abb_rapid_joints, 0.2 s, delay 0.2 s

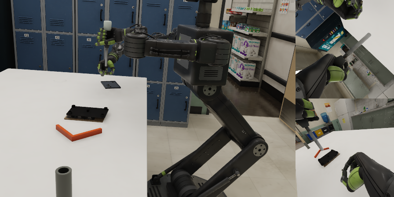R joints 24 79 -38 106 132 -39 -3, 425 -252 120, -17 78 -60, 98 22 0, 0, tips 18 40 106, 19 53 107, 6 44 64, -10 42 58, -22 41 52. L joints 91 -5 -86 103 9 -94 -8, 502 -135 322, 92 38 -5, -37 91 17, 0, tips 36 -65 102, 20 -37 69, 5 -36 69, -9 -31 66, -21 -29 65. Torso joints 344. Base. Camera 553 1269 507, -22 -92 -31, -98 21 7
T_ROB_R: MoveAbsJ [24.2,78.6,-37.9,105.9,132.0,-39.0,-3.0], vmax, fine, tool0;
T_ROB_R: g_MoveTo 0.0;
T_ROB_R: Set_thumb [18.2,40.2,105.8];
T_ROB_R: Set_index [19.1,53.0,107.4];
T_ROB_R: Set_middle [6.4,44.3,64.2];
T_ROB_R: Set_ring [-9.7,42.5,57.7];
T_ROB_R: Set_little [-21.7,40.7,52.3];
T_ROB_L: MoveAbsJ [90.9,-5.1,-86.4,102.6,9.4,-93.9,-8.5], vmax, fine, tool0;
T_ROB_L: g_MoveTo 0.0;
T_ROB_L: Set_thumb [35.7,-65.4,102.1];
T_ROB_L: Set_index [19.9,-37.4,68.7];
T_ROB_L: Set_middle [5.3,-35.7,68.9];
T_ROB_L: Set_ring [-9.2,-30.8,66.1];
T_ROB_L: Set_little [-21.4,-28.9,64.7];
Set_torso [343.6];
Set_base [0.0,0.0,0.0];

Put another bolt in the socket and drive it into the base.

T_ROB_R: MoveAbsJ [22.4,70.6,-35.0,99.8,142.5,-45.6,-7.1], vmax, fine, tool0;
T_ROB_R: Set_thumb [18.0,43.0,104.2];
T_ROB_R: Set_index [20.0,50.3,105.9];
T_ROB_R: Set_middle [6.4,44.4,64.2];
T_ROB_R: Set_ring [-9.7,42.6,57.5];
T_ROB_R: Set_little [-21.4,40.8,52.3];
T_ROB_L: MoveAbsJ [91.0,-5.1,-86.0,102.6,9.8,-93.9,-8.6], vmax, fine, tool0;
T_ROB_L: Set_thumb [34.4,-70.7,98.9];
T_ROB_L: Set_index [21.7,-45.8,56.1];
T_ROB_L: Set_middle [4.9,-42.7,56.9];
T_ROB_L: Set_ring [-10.2,-41.8,50.1];
T_ROB_L: Set_little [-23.1,-40.3,46.0];
Set_base [0.0,-0.1,0.0];
